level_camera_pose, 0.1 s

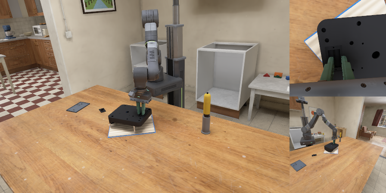R -62 534 1012, -6 100 3, -90 -7 42, 16. Base. Camera 630, -3 40 92, 100 8 0
R484634503494600503410493542016 B500500500

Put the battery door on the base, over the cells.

R485634503494600503410493542016
